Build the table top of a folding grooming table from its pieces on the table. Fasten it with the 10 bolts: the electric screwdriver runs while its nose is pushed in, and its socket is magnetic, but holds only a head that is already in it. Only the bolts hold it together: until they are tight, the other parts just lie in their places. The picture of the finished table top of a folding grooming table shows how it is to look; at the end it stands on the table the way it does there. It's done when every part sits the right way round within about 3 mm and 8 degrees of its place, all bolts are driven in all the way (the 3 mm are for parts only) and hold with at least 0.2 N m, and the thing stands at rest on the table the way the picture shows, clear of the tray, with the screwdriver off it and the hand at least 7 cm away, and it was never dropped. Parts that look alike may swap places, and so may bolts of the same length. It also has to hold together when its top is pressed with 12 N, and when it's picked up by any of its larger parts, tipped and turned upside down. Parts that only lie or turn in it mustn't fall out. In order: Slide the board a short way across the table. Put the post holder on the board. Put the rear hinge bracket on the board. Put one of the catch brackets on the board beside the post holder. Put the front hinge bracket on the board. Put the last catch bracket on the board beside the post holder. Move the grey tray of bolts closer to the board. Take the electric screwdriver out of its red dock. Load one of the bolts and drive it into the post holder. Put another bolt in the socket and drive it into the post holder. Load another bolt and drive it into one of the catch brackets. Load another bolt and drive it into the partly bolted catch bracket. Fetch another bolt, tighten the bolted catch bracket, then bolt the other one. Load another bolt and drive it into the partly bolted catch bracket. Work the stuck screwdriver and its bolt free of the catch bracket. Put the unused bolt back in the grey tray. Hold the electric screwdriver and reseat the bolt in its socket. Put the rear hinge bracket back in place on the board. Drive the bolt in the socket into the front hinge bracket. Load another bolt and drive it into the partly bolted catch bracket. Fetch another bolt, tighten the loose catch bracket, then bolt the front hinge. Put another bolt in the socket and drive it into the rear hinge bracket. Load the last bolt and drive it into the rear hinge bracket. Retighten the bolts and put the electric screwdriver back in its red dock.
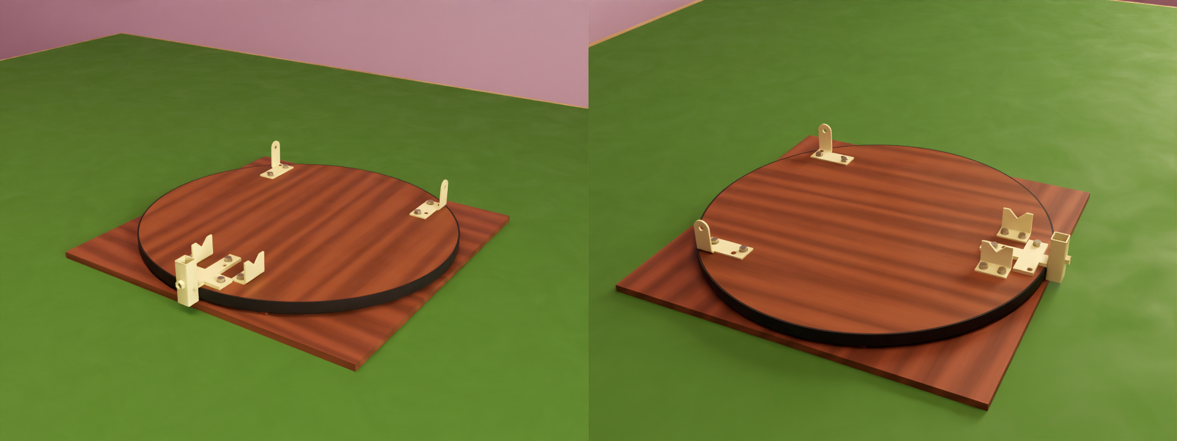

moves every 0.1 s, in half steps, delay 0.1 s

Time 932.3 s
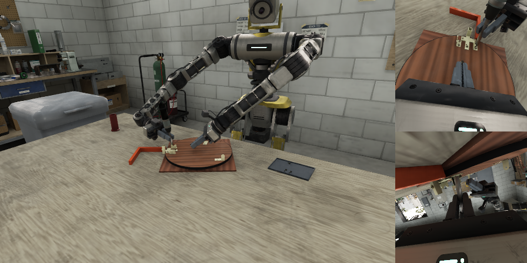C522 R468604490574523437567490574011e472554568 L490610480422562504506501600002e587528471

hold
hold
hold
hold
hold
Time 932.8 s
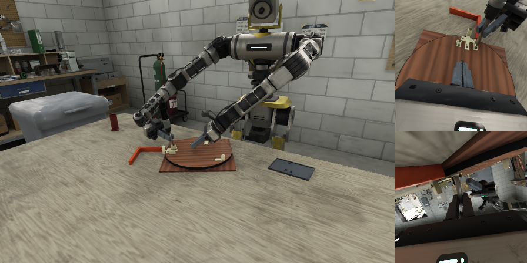C522 R468603490574523437566490574011e472554568 L490610480422562504506501600002e587528471

hold
hold
hold
hold
hold
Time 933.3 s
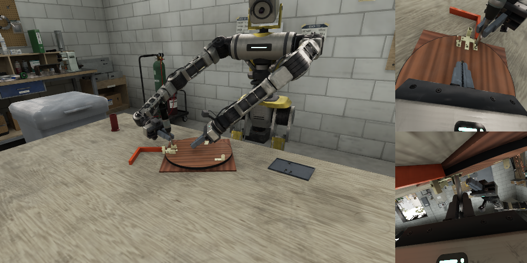C522 R468603490574523437566490574011e472554568 L490610480422562504506501600002e587528471

hold
hold
hold
hold
hold
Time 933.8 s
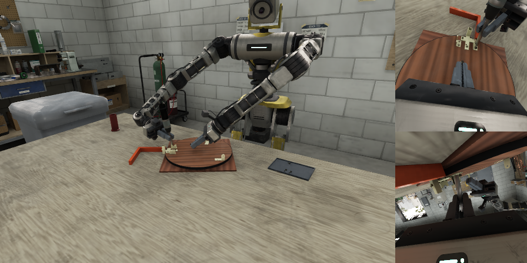C522 R468603490574523437567490574011e472554568 L490610481422562504506501600002e587528471

hold
hold
hold
R495496496
hold
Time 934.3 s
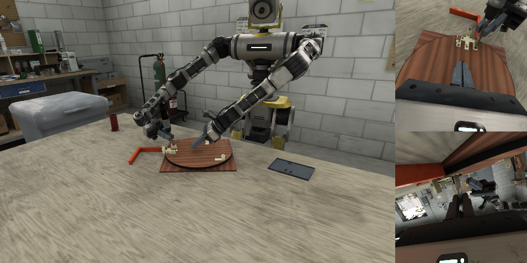C522 R468603490574522436567490574011e472554568 L490610481422562504506501600002e587528471

hold
hold
hold
hold
hold
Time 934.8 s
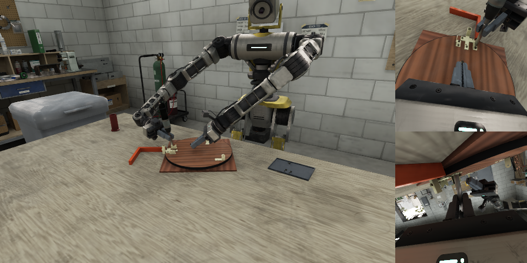C522 R468603490574522437567490574011e472554568 L490610480422562504506501600002e587528471

hold
hold
hold
hold
hold
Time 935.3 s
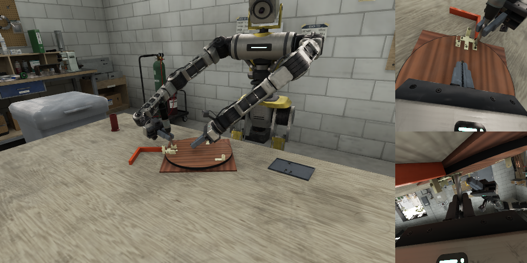C522 R468603490574522436567490574011e472554568 L490610481422562504506501600002e587528471

hold
hold
hold
hold
hold
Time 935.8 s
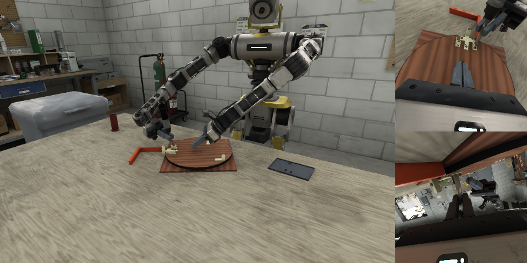C522 R468603490574522436567490574011e472554568 L490610480422562504506501600002e587528471

hold
hold
hold
R497500500
R497502500498502501505
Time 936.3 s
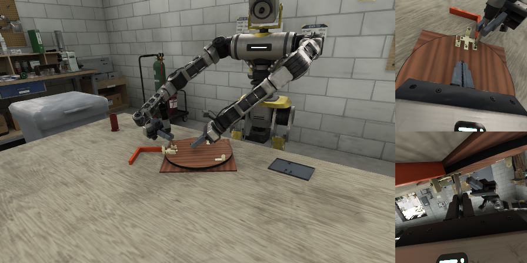C522 R468603490574522436567490574011e472554568 L490610480422562504506501600002e587528471

R497504500
R497506500500500503515
R499506498500500503512
R502504499501500502509
R502504499500502503500
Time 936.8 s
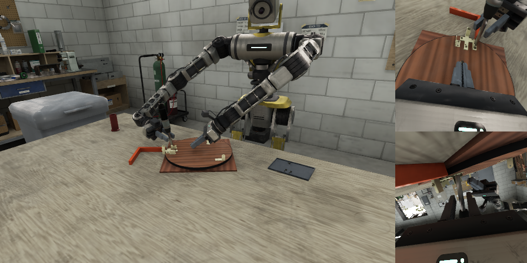C522 R467603490573522436567491574023e472554567 L490610481422562504506501600002e587528471

R500504500500508507505
R501502502502518513500
R500500503505528516504
R500500503503538518500e477472601
R500498503502546513500
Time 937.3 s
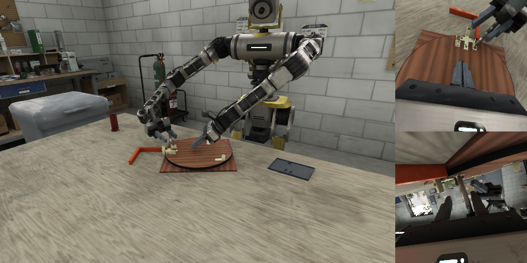C522 R467604490562530428576496564044e468552581 L490610481422562504506501600002e587528471

R500498503503552508500
R499498498501554504500
R499498498498554501500
R500500497500554500500
R499500498502554499500
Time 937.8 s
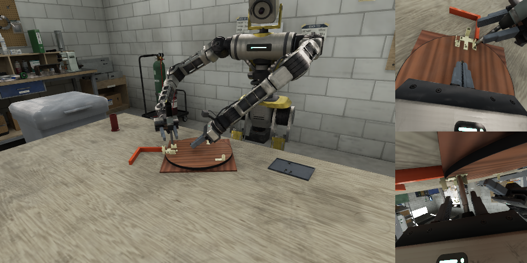C522 R467604490521534408597502523044e468550602 L490610481422562504506501600002e587528471

R499500498500554500500
R498500501500554500500
R496500501501556502500
R496500501501556502500
R496502501500554500500
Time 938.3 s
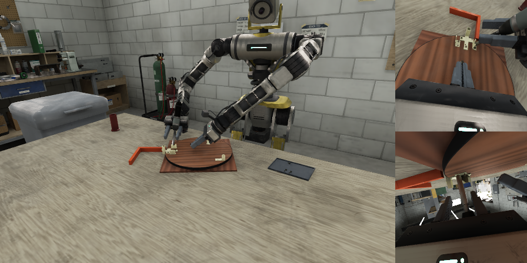C522 R467603490475534409597501474044e485567610 L490610481422562504506501600002e587528471

R496502501500550500500
R498502501500544500500e599554460
R500500500500532500500
R502502499500518500500
R499500498500508500500
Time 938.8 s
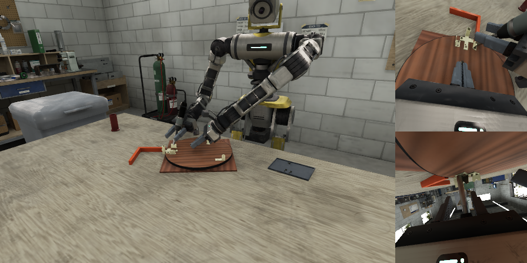C522 R466604491441535427578501437044e510583602 L490610480422562504506501600002e587528471

hold
hold
hold
R502500499
hold
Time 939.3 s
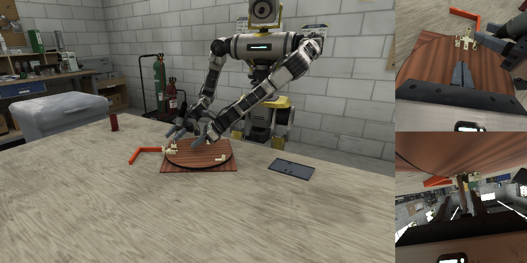C522 R466604491438535429576501434044e512584601 L490610481422562504506501600002e587528471

hold
hold
hold
hold
hold
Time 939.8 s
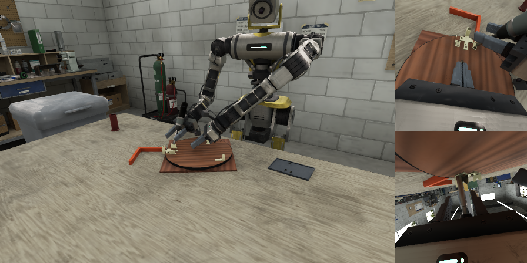C522 R466604491438535429576501435044e512584601 L490610481422562504506501600002e587528471

hold
hold
hold
hold
hold
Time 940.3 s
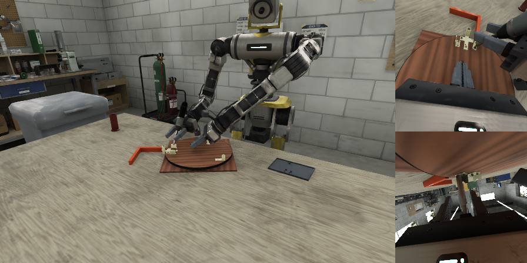C522 R466604491438534429576501435044e512584601 L490610481422562504506501600002e587528471

hold
hold
hold
hold
hold
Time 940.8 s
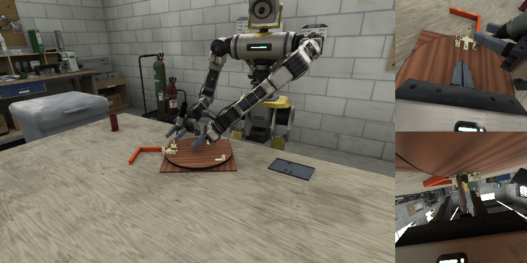C522 R466604491438535429576501435044e512584601 L490610481422562504506501600002e587528471

hold
hold
hold
hold
hold
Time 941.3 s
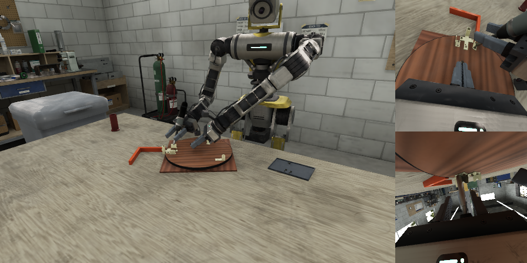C522 R466604491438534429576501435044e512584601 L490610481422562504506501600002e587528471

hold
hold
hold
hold
hold
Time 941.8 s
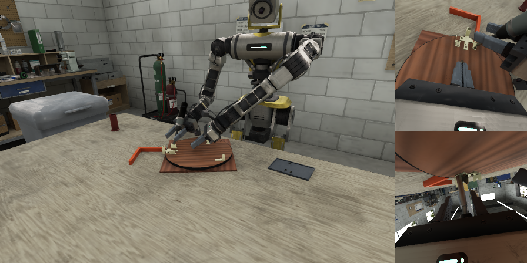C522 R466604491438535429576501435044e512584601 L490610481422562504506501600002e587528471

hold
hold
hold
hold
hold
